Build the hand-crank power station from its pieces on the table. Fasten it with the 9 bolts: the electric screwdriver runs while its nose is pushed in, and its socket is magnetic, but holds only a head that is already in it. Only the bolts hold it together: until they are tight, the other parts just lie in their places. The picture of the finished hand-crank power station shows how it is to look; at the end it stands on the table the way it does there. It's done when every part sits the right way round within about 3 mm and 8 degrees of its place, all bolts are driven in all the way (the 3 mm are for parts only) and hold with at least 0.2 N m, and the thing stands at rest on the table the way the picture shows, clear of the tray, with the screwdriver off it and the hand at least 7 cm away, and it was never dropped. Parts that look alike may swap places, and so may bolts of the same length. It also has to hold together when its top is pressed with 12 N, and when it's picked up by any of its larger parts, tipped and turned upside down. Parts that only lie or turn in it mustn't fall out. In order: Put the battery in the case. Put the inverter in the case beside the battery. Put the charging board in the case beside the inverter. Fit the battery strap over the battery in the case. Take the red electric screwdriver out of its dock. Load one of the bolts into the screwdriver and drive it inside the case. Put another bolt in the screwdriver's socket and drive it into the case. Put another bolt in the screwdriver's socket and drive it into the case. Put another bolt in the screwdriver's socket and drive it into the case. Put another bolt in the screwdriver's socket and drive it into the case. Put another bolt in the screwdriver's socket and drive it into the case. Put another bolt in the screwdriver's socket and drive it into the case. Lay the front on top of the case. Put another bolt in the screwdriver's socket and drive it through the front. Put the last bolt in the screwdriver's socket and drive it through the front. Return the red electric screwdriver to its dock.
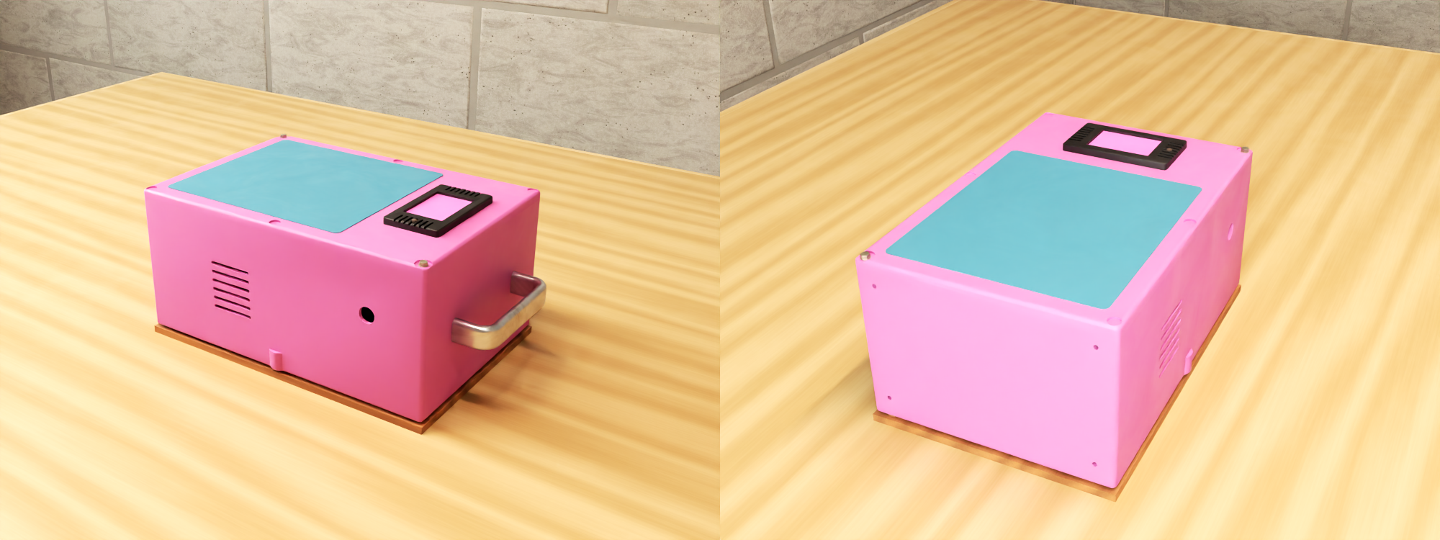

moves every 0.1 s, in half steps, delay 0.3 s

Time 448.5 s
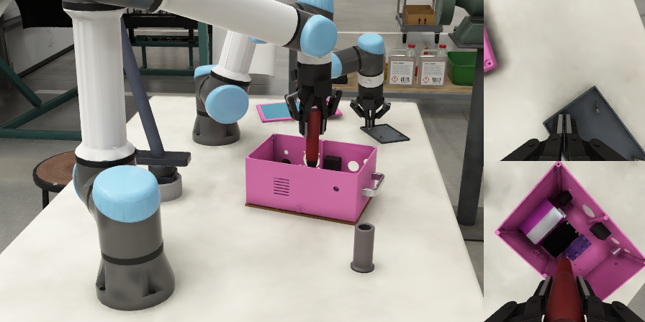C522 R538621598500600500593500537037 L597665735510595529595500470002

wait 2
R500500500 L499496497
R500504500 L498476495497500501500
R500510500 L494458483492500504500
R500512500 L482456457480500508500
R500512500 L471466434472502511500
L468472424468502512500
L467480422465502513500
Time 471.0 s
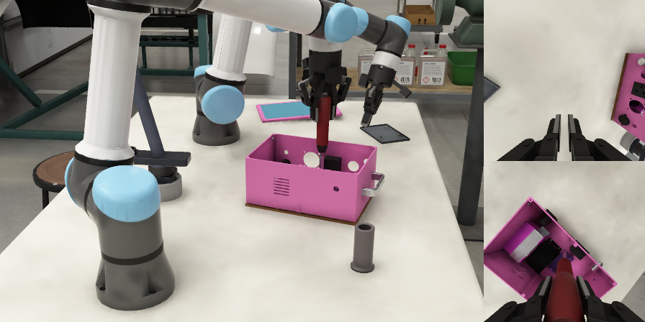C522 R546618616500600500593500537037 L586648690470589465460455420010

L524510528499528474500
L524510528499528474500
L522510527498526476500
L523510530499526474500
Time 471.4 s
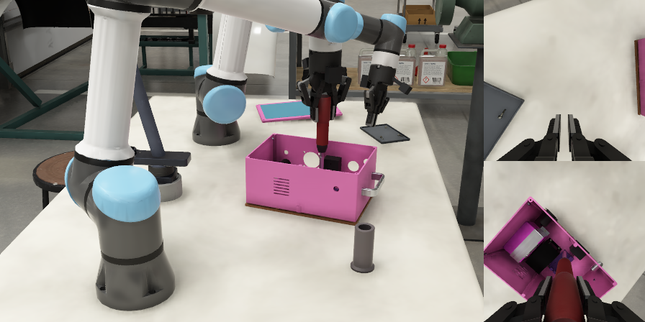C522 R546618616500600500593500537037 L591650696481593470437465431010

L524510528499526474500
L523510525499526474500
L522512527499526474500
L522514527498526476500
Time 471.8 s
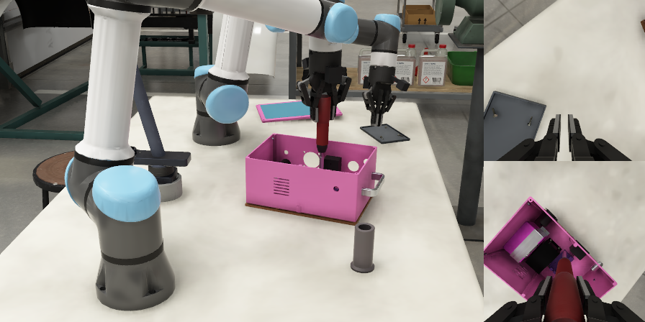C522 R546618616500600500593500537037 L596652703493596472418478447010

L521516525499524478500
L515520516500518483500
L507520509500510489500
L503512503
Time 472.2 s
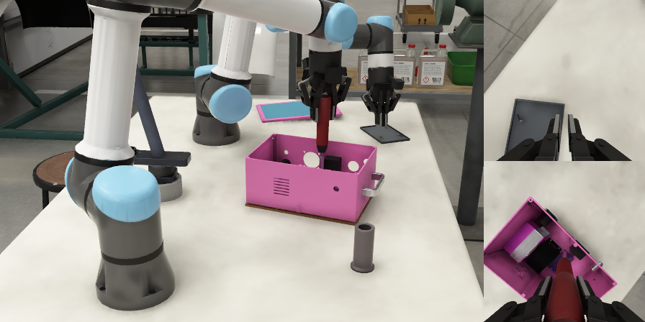C522 R546618616500600500593500537037 L601655709504596471407493465010

hold
L500500500
hold
hold
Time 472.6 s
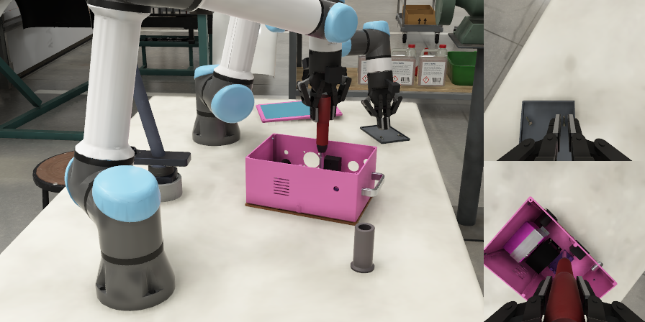C522 R546618616500600500593500537037 L603658711508595470404499471010

hold
hold
hold
hold
hold
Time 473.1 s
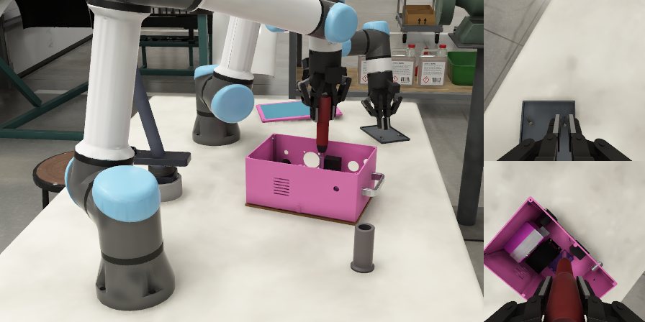C522 R546618616500600500593500537037 L603658711508595470404499471010

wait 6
L500506500500502500500
R502500501 L500514500500504500500
R502502501 L498520499500506500500
R501504498 L498522499498506499500
R500504500 L498522499
R500504500 L500518500
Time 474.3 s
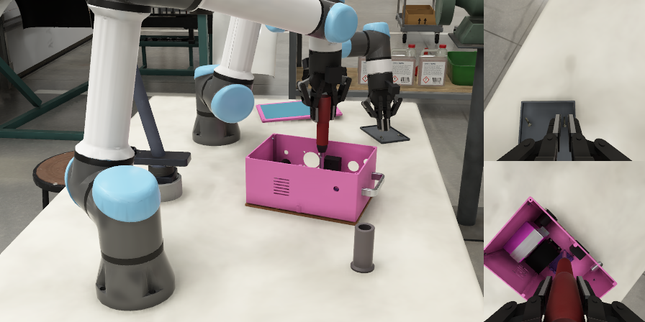C522 R546618617500600500593500537037 L603660711508595470404499473010

R500504500 L500512500
R500504500 L500508500
R500502500
R500500500
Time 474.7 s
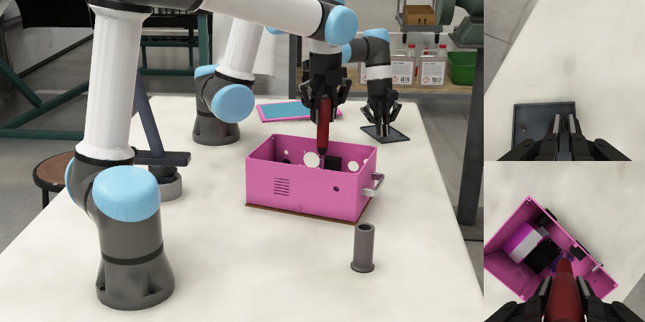C522 R546620616500600500593500537037 L603664710507595469403499475010

L498502499
L498502499500500500490
hold
hold
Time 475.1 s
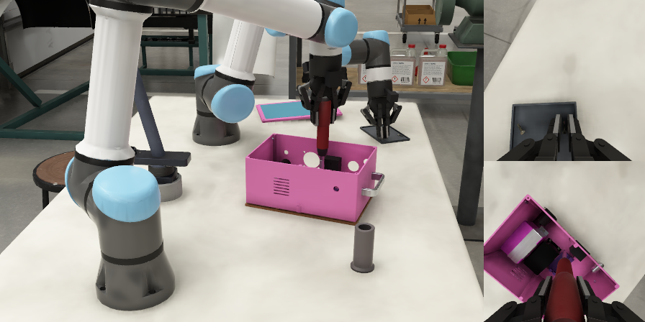C522 R546621616500600500593500537037 L603665710508595469403500475009

hold
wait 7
R500500500 L501494498
R500506500 L498474495501498503500
R500510500 L493456491502492507500
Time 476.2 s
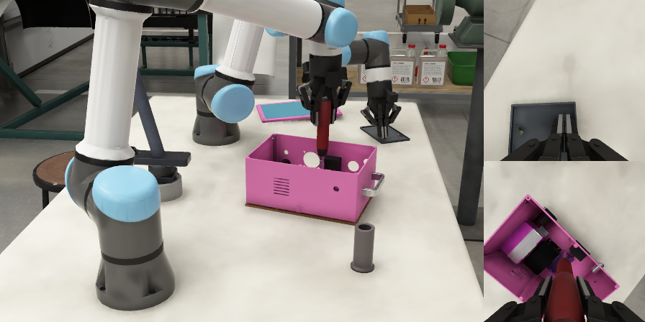C522 R546621616500600500593500537037 L602665710508595469403500475002

R500510500 L485458482503482516500
R500512500 L478472473502476524500
L475484469501474526500
R500508500 L475488469501472526500
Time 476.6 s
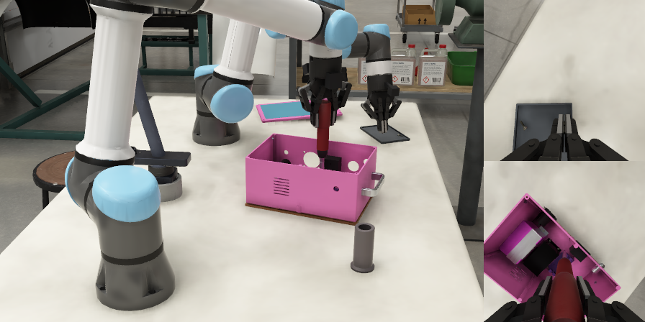C522 R546622616499600500593501537037 L601658708504596471406494468002

L477490470501472526500
L477490470501474526500
L475492469503474527500
R498508499 L475490469501474526500
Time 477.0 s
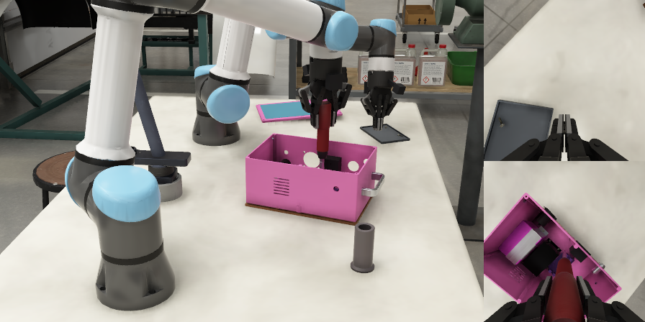C522 R546622616499600500593501537037 L596655701492595471417478449002

L476490472502474524500
R500508500 L477490470502472524500
L478490468501472526500
R500508500 L477490470501472526500
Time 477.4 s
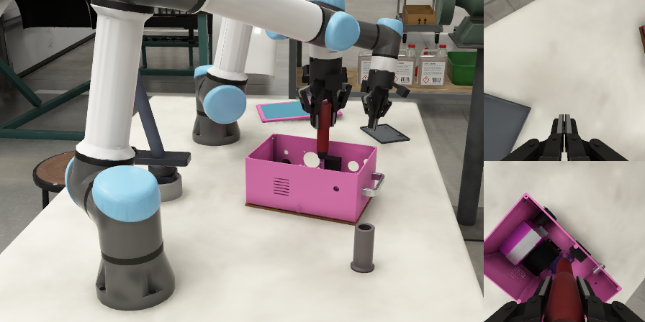C522 R546622616499600500593501537037 L590653695480593470435464433002

L475490469501474526500
L477490470501474526500
L477490470501472526500
R500508500 L476490468501472526500
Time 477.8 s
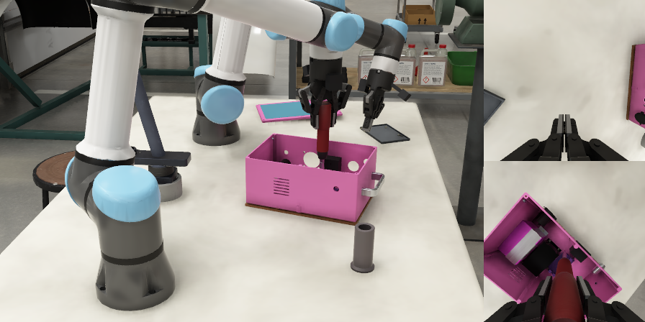C522 R546623616499600500593501537037 L585650688470589466458455421002

L476490468501474526500
L477490470501474526500
R498508499 L479490471502474524500
L478490468500472523500
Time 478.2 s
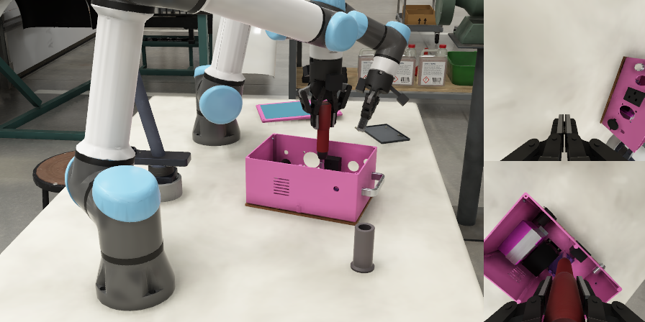C522 R546623616499600500593501537037 L580648681461583460485451414002

L477490470502472524500
L477490470502474524500
R500508500 L477490470499474525500
L477490470499472525500
